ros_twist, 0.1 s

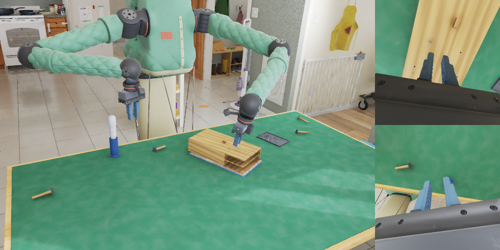R 613 -405 231, 0 1 -100, 40 -92 -1, 24. L 824 6 115, -25 -4 -97, -49 87 9, 17. Base. Camera 1829 -774 766, -81 42 -42, 45 89 2

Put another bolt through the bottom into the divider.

right_twist: {linear: {x: 0.000, y: 0.000, z: 0.000}, angular: {x: 0.00, y: 0.00, z: 0.00}}
right_gripper: {position: 0.024}
left_twist: {linear: {x: -0.037, y: 0.178, z: 0.002}, angular: {x: 0.58, y: -0.45, z: 0.24}}
left_gripper: {position: 0.017}
cmd_vel: {linear: {x: 0.000, y: 0.000}, angular: {z: 0.00}}
